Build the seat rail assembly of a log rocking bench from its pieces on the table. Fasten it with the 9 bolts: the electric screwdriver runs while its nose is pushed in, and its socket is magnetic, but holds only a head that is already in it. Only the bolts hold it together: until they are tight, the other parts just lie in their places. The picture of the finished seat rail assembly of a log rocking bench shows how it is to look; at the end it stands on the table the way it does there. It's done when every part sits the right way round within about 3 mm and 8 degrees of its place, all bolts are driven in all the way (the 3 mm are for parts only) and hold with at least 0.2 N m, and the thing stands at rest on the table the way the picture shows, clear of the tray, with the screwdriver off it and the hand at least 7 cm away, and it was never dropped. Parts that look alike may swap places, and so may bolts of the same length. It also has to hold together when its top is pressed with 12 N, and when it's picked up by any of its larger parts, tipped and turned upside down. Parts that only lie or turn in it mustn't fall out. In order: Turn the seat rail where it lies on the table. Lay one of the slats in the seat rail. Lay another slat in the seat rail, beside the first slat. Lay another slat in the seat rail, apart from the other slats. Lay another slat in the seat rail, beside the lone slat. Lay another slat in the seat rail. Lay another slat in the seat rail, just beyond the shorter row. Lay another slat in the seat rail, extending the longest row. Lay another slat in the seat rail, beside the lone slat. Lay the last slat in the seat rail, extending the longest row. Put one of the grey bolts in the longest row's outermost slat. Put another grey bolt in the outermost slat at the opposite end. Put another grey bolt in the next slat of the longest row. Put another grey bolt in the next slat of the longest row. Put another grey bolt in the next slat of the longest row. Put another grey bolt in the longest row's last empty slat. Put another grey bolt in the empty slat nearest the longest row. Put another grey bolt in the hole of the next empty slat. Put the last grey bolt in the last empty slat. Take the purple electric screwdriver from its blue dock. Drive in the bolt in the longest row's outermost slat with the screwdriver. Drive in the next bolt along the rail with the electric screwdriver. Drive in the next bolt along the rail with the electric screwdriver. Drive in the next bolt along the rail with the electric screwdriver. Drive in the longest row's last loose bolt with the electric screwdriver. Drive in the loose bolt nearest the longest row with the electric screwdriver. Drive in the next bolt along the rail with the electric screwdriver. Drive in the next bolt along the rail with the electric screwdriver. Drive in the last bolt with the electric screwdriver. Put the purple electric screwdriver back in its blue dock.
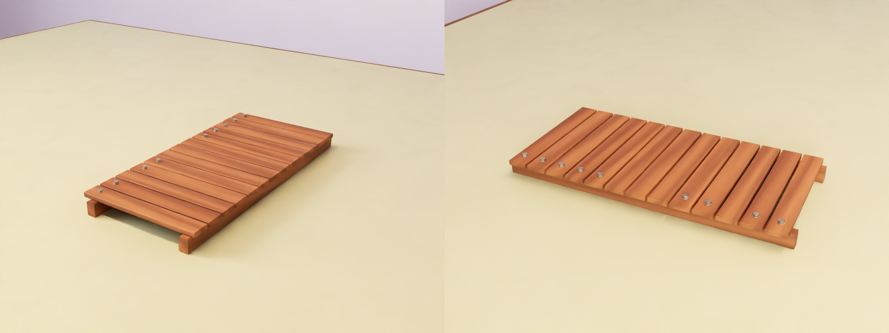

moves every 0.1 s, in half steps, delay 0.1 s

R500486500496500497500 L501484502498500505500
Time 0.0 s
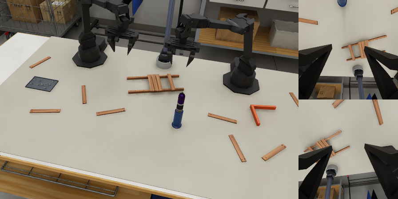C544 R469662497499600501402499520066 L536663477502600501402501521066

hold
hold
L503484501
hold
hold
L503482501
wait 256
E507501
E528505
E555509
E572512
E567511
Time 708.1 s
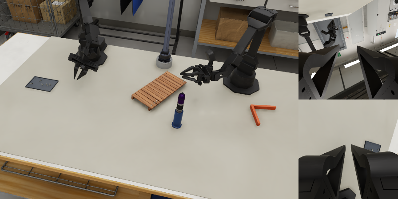C544 R406703494455586475412452494011 L539675475401499487513475404035

R444498506483544494500
R443502508483544496500
R441504508485544495500
R441506508485546495500
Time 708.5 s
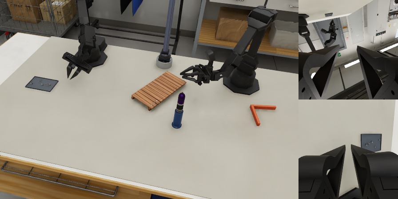C544 R397704496452585480413456521011 L539675475401499487513475404035

R442506506486546497500
R442504504484546498500
R442502502484544498500
R442502500482544498500
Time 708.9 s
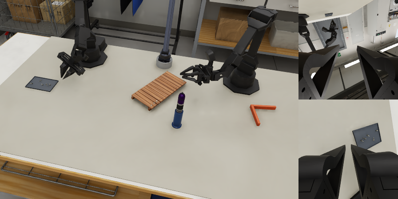C544 R388705498449585487421460547011 L539675475401499487513475404035

R440500500482544498500
R438500500482546500500
R440498500482544500500
R442498500482544500500
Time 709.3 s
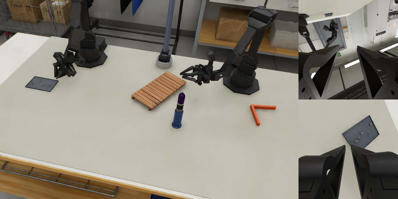C544 R379707500448585494436466569011 L539675475401499487513475404035

R441498498480544502500
R439498498480544502500
R438500498480546502500
R436502499482544502500
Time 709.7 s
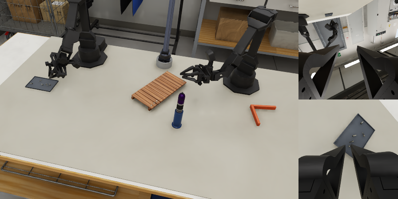C544 R370708501446584500457473586011 L539675475401499487513475404035

R434502501482546504500
R434500501482544504500
R434500503481544506500
R434500503481544506500
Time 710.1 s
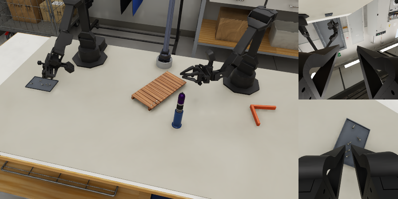C544 R361709502446584506478479595011 L539675475401499487513475404035

R434502501483546508500
R442500500484540506500
R458496498488528505500
hold
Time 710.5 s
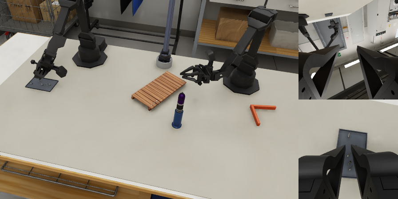C544 R351711504446584512504488599011 L539675475401499487513475404035

hold
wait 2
R489492495498504502500
R476494499492516505500
R460498502489530507500
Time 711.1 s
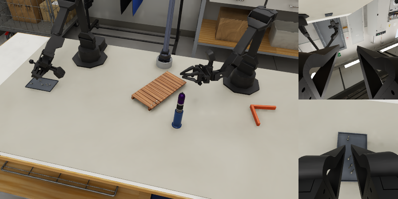C544 R350711504446583513507489599011 L539675475401499487513475404035

R450504505485538508500
R446510506485538508500
R452516503487530507500
R462520500490522505500
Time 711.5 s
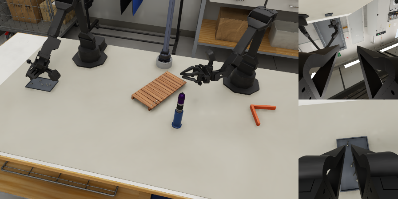C544 R344714506447583518527496596011 L539675475401499487513475404035

R474522497494512505500
R484520498496506502500
R490510497
R494502497
